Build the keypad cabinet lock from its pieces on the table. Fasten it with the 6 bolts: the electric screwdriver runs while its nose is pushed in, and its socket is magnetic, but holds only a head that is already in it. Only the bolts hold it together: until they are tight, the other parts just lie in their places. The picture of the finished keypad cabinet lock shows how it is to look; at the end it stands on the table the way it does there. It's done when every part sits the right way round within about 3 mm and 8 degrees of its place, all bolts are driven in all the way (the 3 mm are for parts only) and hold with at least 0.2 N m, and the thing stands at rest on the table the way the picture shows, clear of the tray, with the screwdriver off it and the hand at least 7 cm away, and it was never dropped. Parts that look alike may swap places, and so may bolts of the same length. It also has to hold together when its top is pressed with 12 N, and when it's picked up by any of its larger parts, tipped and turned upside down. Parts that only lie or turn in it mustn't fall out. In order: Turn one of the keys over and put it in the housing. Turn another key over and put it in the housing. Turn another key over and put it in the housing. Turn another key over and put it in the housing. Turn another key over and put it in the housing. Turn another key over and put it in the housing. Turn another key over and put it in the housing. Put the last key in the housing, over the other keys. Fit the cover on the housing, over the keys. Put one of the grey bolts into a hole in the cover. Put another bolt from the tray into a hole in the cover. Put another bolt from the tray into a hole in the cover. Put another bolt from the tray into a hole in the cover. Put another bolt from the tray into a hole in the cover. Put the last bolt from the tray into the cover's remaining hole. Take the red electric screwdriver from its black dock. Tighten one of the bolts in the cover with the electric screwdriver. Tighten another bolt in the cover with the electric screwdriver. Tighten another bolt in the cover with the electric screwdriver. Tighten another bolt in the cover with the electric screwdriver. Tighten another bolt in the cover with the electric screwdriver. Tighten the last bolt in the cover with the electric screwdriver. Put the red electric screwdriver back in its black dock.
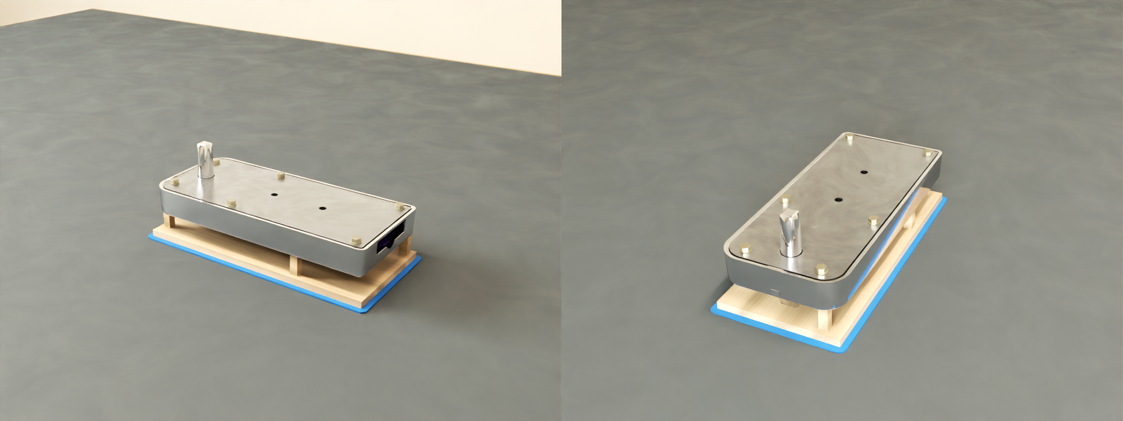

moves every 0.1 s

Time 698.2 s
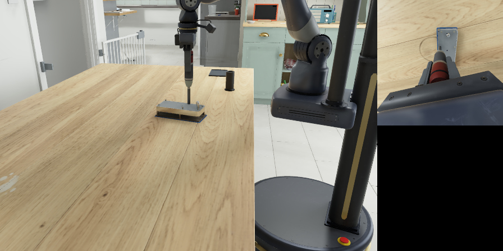C522 R499564539500600500489500401031e573472561

hold
hold
hold
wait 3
R501505501
R501503501
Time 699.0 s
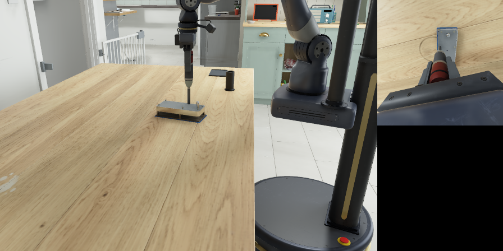C522 R499564539500600500489500401031e573472561

R500498501
R498491501
R493485504
R486477507
R479477510
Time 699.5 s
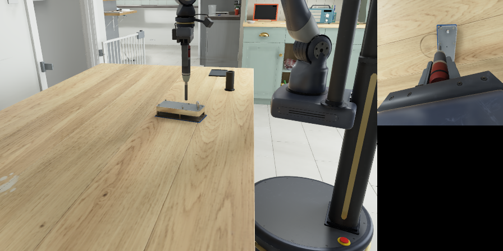C522 R495558541500600500489500401031e573472561

R471482513
R467491515
R468500515
R474506512
R483508508
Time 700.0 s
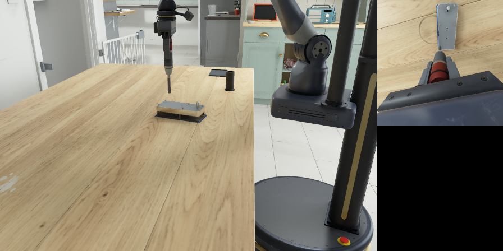C522 R479555548500600500489500401031e561481563

R492506504
R497502502
hold
hold
R502499500
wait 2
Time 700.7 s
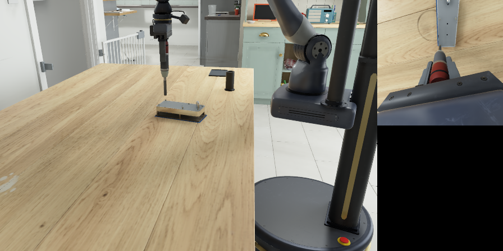C522 R476557548500600500489500401031e559483563

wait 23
R502501500
R502503500
R502503500
R501502500
R501502500
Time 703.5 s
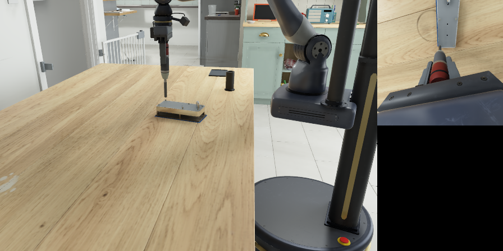C522 R477559548500600500489500401031e558483563

hold
R502500500
hold
hold
R501499501
